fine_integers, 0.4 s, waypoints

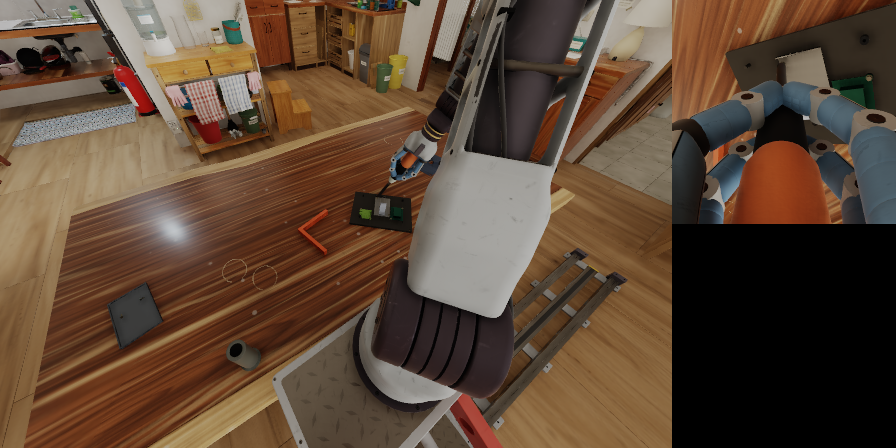R 669 -374 907, 28 26 -92, -83 -43 -37, 0, tips 19 -6 145, 18 6 146, -18 6 146, -18 -10 145. Base. Head -34 50. Camera 277 147 1373, 53 -36 -77, -56 -83 0
66934,-37408,90718,-23734,14095,-1459,0,1949,-636,14533,1842,557,14585,-1842,615,14592,-1842,-978,14547,0,0,0,-5948,8729

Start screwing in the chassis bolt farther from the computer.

66974,-37377,90511,-23733,14092,-1443,28,1840,327,14109,1842,-1109,13719,-1842,-1040,13770,-1842,591,13826,-4,18,1,-5938,8728
